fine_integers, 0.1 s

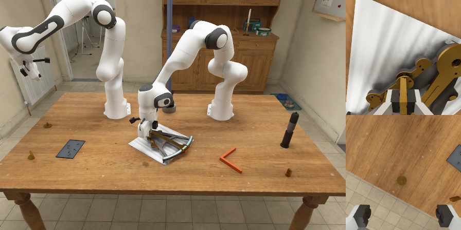R 209 -728 325, -17 30 -94, 87 50 0, 80. L 370 -108 68, 0 0 -100, -96 28 0, 7. Camera 1387 28 822, -85 0 -53, -1 100 1
20944,-72831,32474,-14201,-24485,-2488,8000,37011,-10760,6849,18769,-25148,-5,669

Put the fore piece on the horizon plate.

20948,-72827,32474,-14202,-24484,-2490,8000,37009,-10759,6549,18726,-25181,3,386
